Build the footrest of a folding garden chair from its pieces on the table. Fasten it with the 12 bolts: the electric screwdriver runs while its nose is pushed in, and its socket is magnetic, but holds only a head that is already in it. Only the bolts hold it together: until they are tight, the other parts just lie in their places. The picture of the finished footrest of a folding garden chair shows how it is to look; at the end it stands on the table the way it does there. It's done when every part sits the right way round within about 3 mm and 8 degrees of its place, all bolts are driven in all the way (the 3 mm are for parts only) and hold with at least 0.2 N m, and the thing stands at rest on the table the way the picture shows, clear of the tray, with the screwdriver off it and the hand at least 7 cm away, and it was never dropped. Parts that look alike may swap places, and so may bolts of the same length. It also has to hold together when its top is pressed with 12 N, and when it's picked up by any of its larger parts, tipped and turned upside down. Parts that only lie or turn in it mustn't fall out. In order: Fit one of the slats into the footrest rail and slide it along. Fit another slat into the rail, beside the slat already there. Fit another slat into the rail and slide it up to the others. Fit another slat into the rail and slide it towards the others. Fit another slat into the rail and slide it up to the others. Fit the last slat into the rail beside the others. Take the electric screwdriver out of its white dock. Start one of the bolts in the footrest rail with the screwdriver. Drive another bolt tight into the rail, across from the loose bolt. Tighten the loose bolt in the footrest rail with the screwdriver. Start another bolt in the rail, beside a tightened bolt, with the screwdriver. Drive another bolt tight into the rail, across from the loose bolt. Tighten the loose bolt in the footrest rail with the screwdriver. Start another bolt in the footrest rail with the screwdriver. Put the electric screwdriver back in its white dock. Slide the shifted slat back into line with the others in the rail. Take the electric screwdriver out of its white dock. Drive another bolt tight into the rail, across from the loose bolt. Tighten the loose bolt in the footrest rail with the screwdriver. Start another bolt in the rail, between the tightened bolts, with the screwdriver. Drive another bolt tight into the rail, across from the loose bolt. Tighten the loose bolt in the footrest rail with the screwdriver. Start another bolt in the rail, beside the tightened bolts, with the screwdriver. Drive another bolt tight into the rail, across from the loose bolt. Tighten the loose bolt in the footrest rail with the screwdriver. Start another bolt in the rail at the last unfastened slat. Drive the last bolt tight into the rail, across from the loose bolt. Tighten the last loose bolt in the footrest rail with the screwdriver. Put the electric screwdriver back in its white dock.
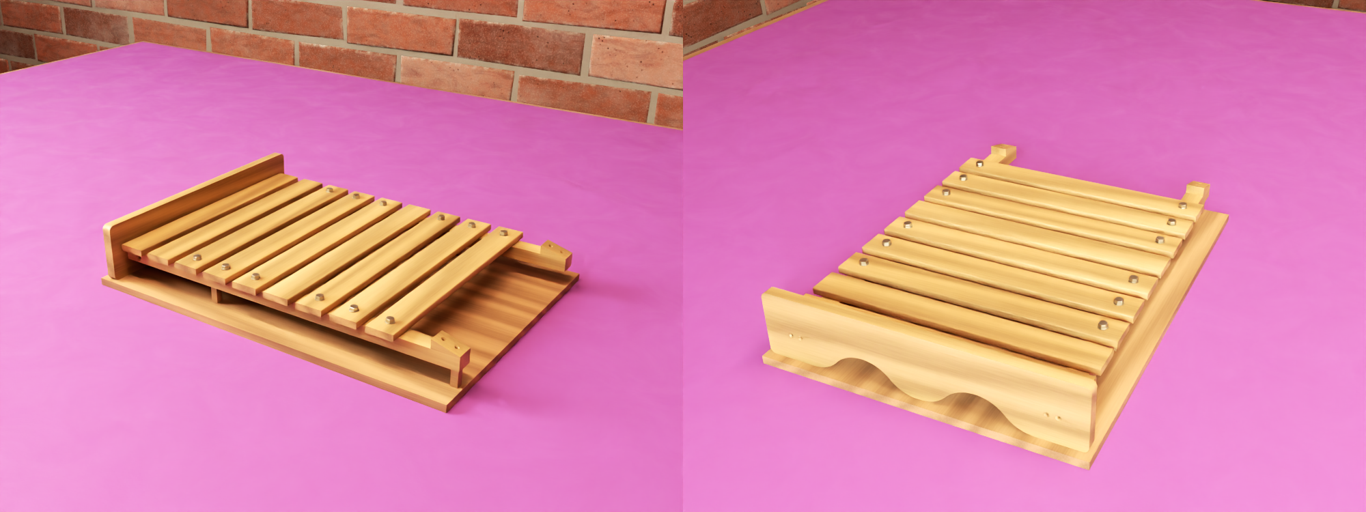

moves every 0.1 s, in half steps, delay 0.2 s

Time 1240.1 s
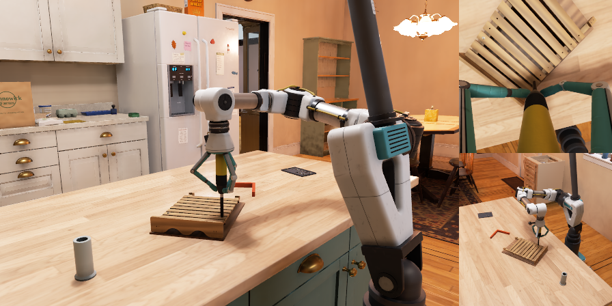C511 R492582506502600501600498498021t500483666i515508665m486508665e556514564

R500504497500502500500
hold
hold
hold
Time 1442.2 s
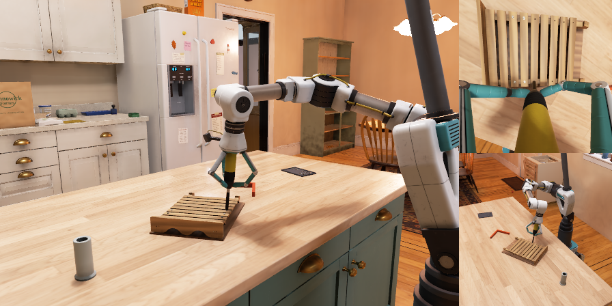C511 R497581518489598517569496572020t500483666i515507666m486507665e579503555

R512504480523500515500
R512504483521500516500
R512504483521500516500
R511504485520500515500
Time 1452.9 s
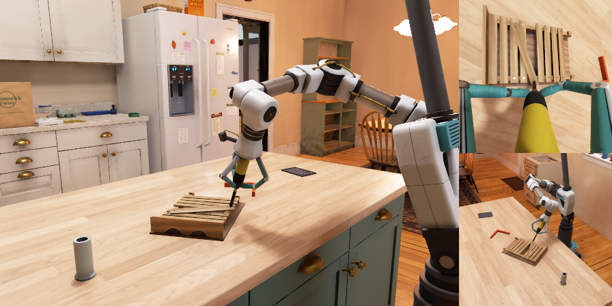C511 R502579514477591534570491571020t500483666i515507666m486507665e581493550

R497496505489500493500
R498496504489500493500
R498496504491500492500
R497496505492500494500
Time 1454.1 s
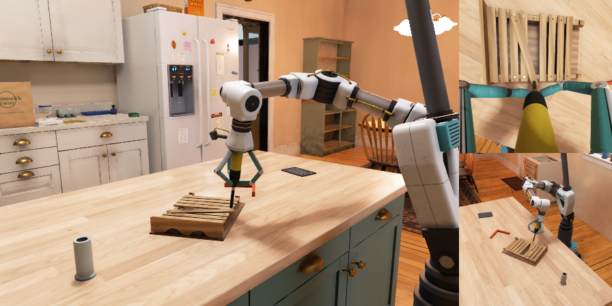C511 R501580517488598518569495572020t500483666i515507666m486507665e580500557

R497496505492500494500
R497496505491500495500
R497496505491500495500
R497496505491500495500
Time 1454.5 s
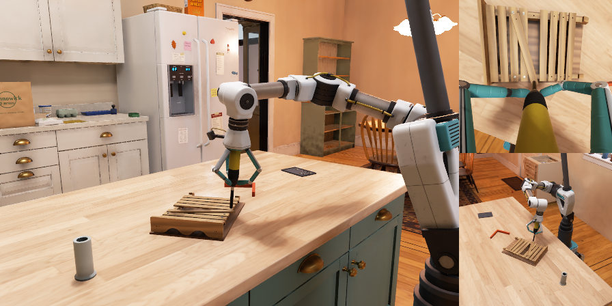C511 R500580518492599513569496573020t500483666i515507666m486507665e580503558

R497496505492500494500
R497496505492500494500
R497496505492500494500
R497494505492500494500i474482478
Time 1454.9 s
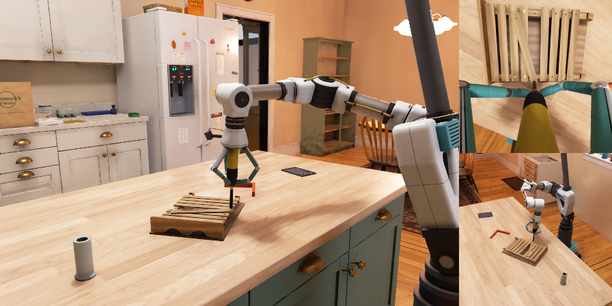C511 R499580519495600507569498573020t500483666i515507666m486507665e579506559

R497494503493500495500
hold
R502496499
hold
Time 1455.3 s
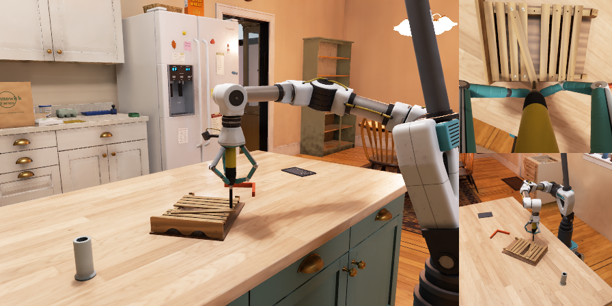C511 R499580520499600503569499573020t500483666i515507666m486507665e579507559

hold
hold
hold
hold
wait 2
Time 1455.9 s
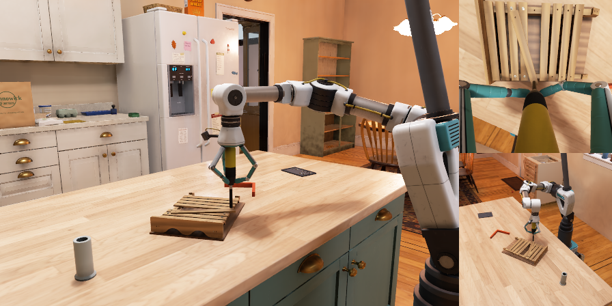C511 R499580520499600502569499573020t500483666i515507666m486507665e579508559

hold
hold
hold
hold
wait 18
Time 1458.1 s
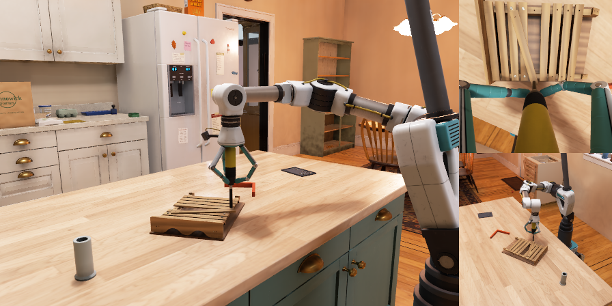C511 R499580520499600502569499573020t500483666i515507666m486507665e579508559

hold
hold
hold
hold
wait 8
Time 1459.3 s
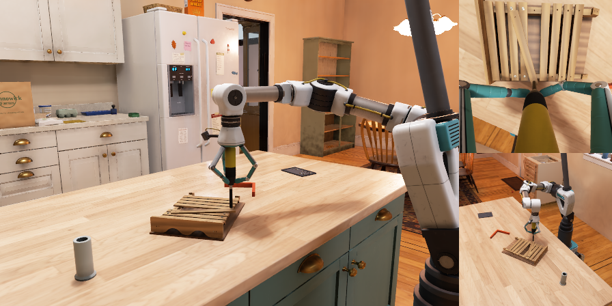C511 R499580520499600502569499573020t500483666i515507666m486507665e579508559

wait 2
R502494499
R503490497
R502486499
R502484499
R502484499
R502484499
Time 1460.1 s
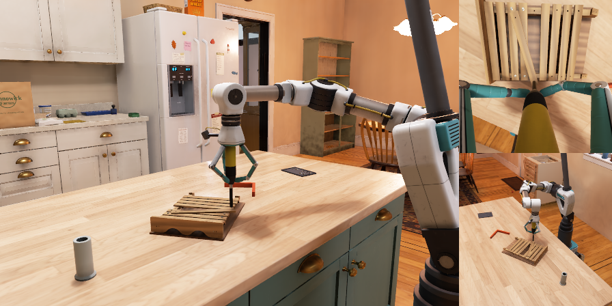C511 R499578520499600502569499573020t500483666i515507666m486507665e579507559

R502480499
R500476497
R502478496
hold
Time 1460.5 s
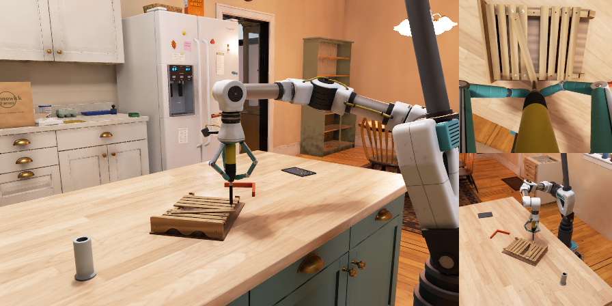C511 R499576520499600502569499573020t500483666i515507666m486507665e579506558

hold
R502496499
hold
hold
hold
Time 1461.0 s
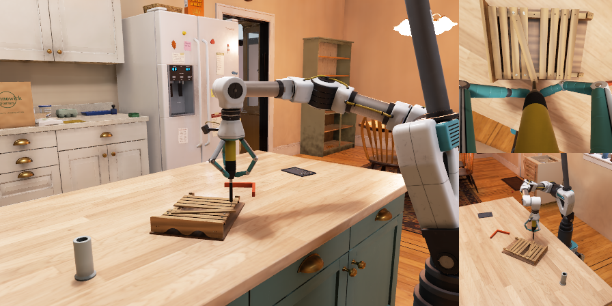C511 R499575520499600502569499573020t500483666i515507666m486507665e579505558

hold
hold
hold
hold
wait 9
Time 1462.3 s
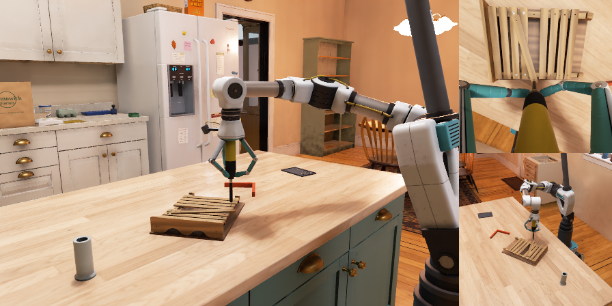C511 R499575520499600502569499573020t500483666i515507666m486507665e579505558

hold
Rm518488486
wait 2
Rm519489486
hold
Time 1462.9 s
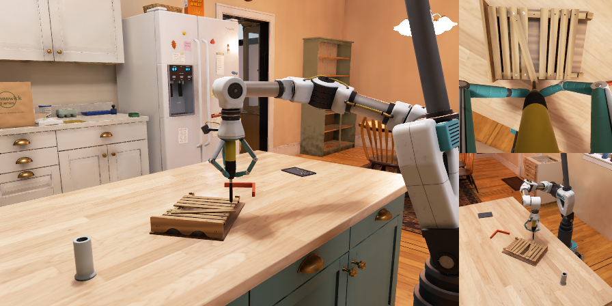C511 R499575520499600502569499573020t500483666i514507666m486507665e579505558

hold
hold
hold
hold
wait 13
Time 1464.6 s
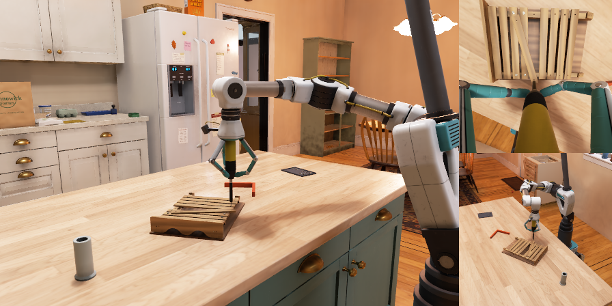C511 R499575520499600502569499573020t500483666i514507666m486507665e579505558

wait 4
R503492510
R505490527
R505494550i475482477
R508502566
R508512563
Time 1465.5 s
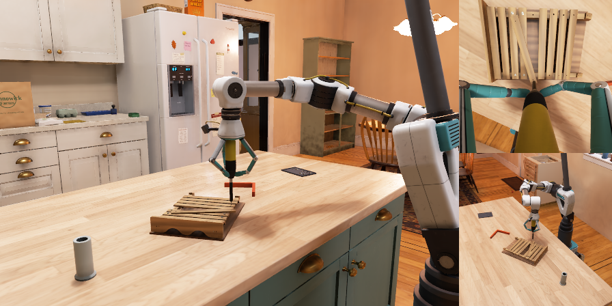C511 R499574523499600502569499573020t500483666i514507666m486507665e580505560

R508516550
R506512529
R503504513
hold
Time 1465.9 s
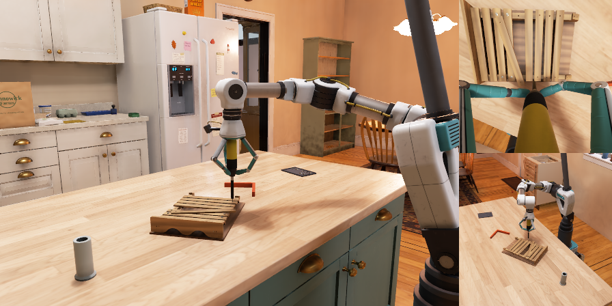C511 R500576533499600502569499573020t500483666i515507666m486507665e583507566

hold
R500496497
hold
hold
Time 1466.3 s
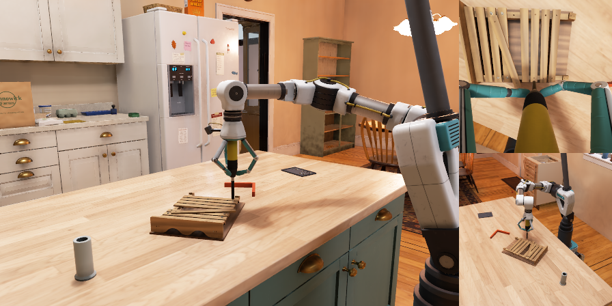C511 R501577534499600502569499573020t500483666i515507666m486507665e583507566

hold
hold
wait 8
R497498500
R494500499
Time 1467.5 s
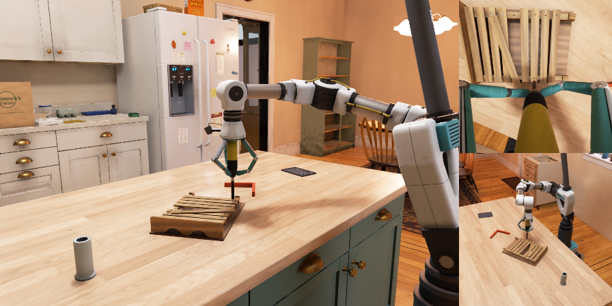C511 R500577534499600502569499573020t500483666i515507666m486507665e583507566

R490502500
R490502500
R493502498
R497504497
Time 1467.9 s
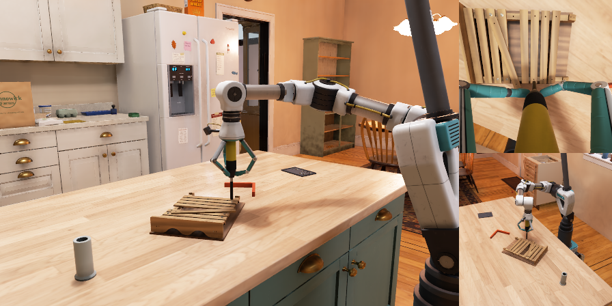C511 R499578535499600502569499573020t500483666i515507666m486507665e583508565

hold
R500502497
R500500497
R500500497
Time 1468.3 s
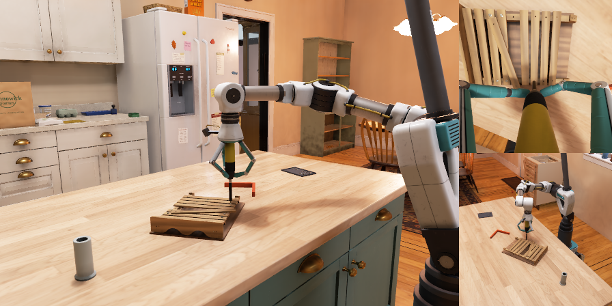C511 R499579534499600502569499573020t500483666i515507666m486507665e582508565

hold
R502500496
R503500497
R500496497m519489486
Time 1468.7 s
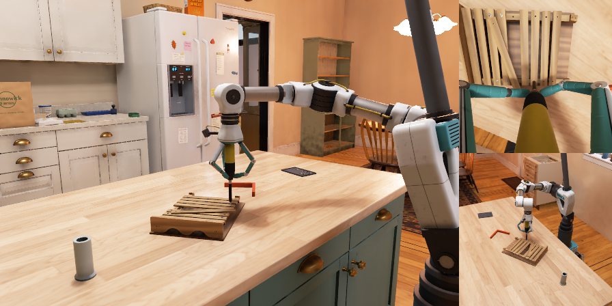C511 R498580534499600502569499573020t500483666i515507666m486507665e582509565

hold
hold
R502494496
hold
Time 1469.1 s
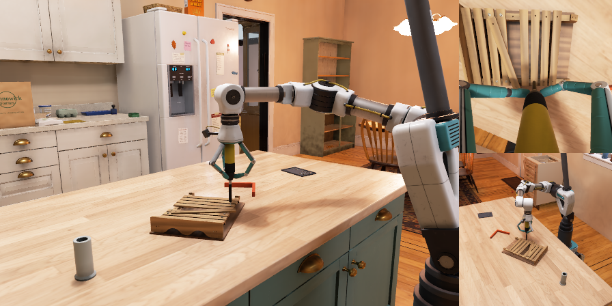C511 R498580534499600502569499573020t500483666i515507666m486507665e582509565

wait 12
R502498499
hold
R502500499
hold
R502498496
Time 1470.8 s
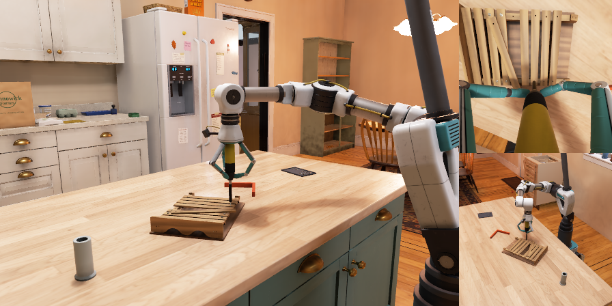C511 R499580534499600502569499573020t500483666i515507666m486507665e582509565

hold
hold
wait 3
Re496516501
hold
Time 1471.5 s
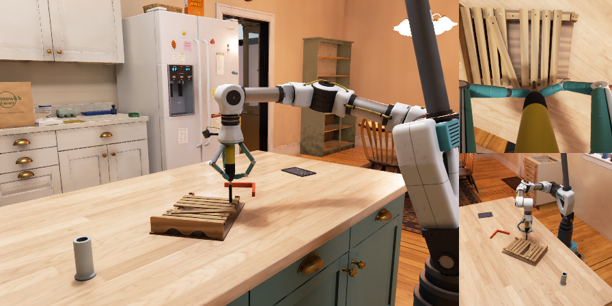C511 R499580534499600502569499573020t500483666i515507666m486507665e582509565

hold
R502498499
hold
R502500499
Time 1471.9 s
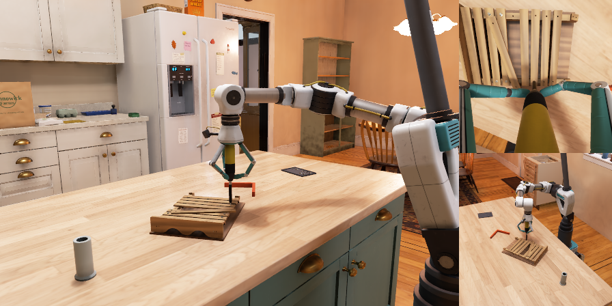C511 R499580534499600502569499573020t500483666i515507666m486507665e582510566

hold
R502500499
hold
R502498499
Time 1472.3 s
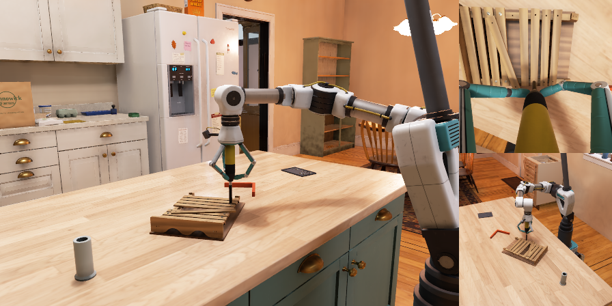C511 R499581535499600502569499573020t500483666i515507666m486507665e582511566

R500500497
hold
hold
R500498497
hold
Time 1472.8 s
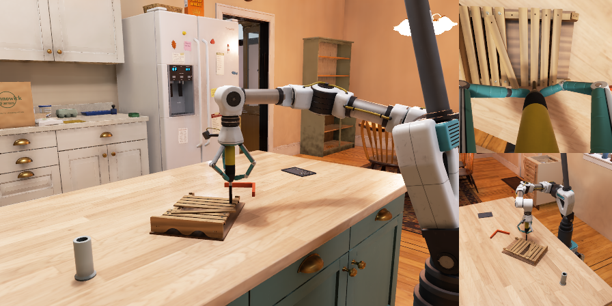C511 R499581535499600502569499573020t500483666i515507666m486507665e582511566

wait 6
Re498520504
hold
Rt500522486
hold
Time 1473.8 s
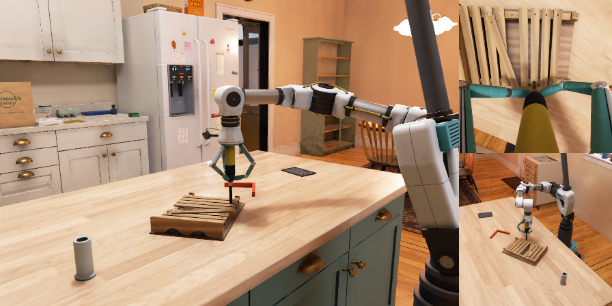C511 R499581535499600502569499573020t500483666i515507666m486507665e582511566

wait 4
R500500497
R500502497
R500504497
hold
hold
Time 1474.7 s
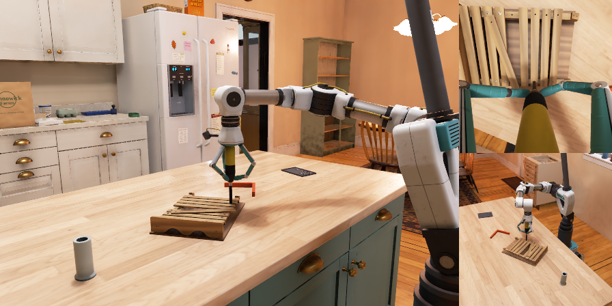C511 R499582535499600502569499573020t500483666i515507666m486507665e582512566

R500504497
R500506497
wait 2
Rm519489486
hold
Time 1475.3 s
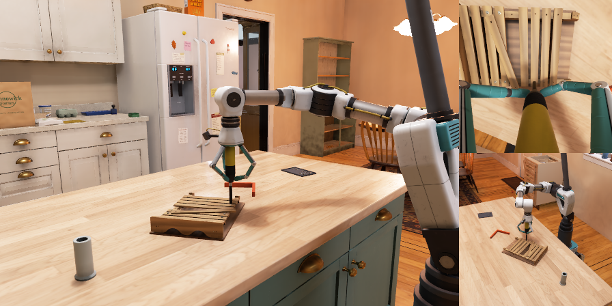C511 R499582535499600502569499573020t500483666i515507665m486507665e582512566

Ri475481478
R502506499
hold
hold
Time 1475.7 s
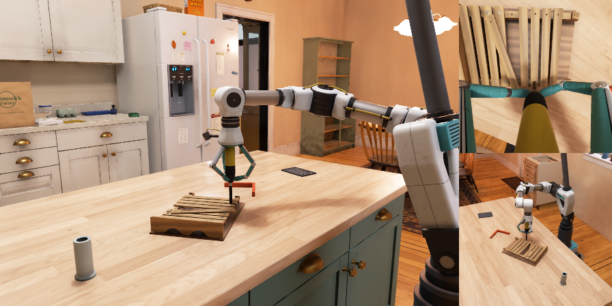C511 R499582535499600502569499573020t500483666i515507666m486507665e582513566

R500504497
hold
hold
hold
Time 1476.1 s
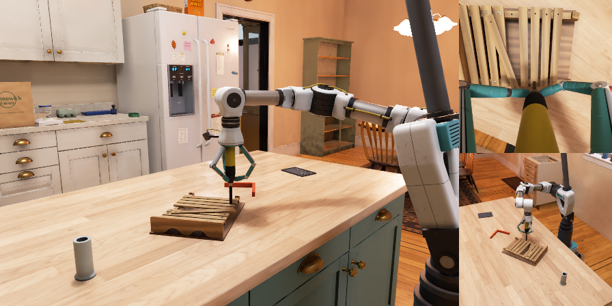C511 R499582535499600502569499573020t500483666i515507666m486507665e582513567

hold
Re497528505
R500502497i474482478
R502498499i475482478
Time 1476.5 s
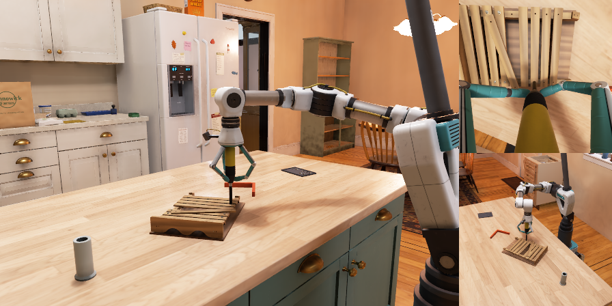C511 R499582535499600502569499573020t500483666i515507666m486507665e582513567

R502494499
R503494497i474482478
hold
hold
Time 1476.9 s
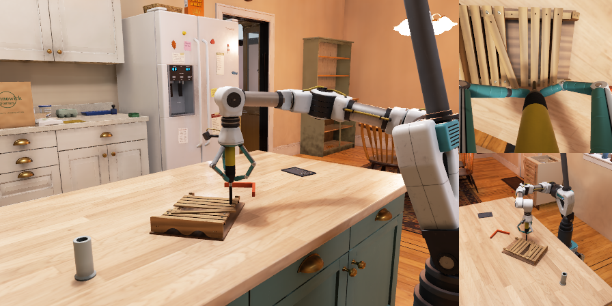C511 R499582535499600502569499573020t500483666i515507666m486507665e581515567

Rt500522485
hold
hold
hold
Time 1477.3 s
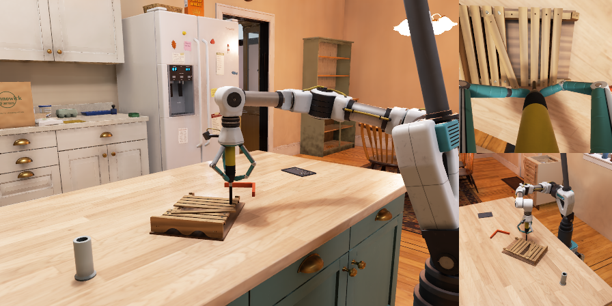C511 R499582535499600502569499573020t500483666i515507666m486507665e581515567

hold
R505496493507500505500
R508498488513500510500
R512498483519500513500
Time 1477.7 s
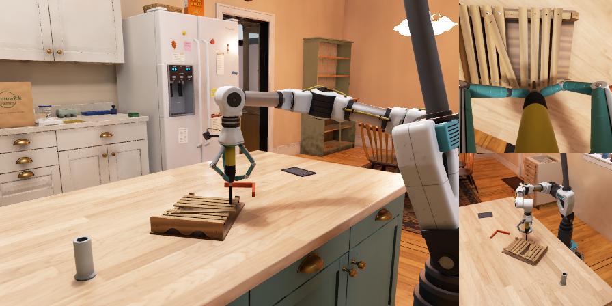C511 R499582535499600502569499573020t500483666i515507666m486507665e582515567

R512498480523500515500
R512500480523500515500
R513500481523500515500
R513502481521500513500
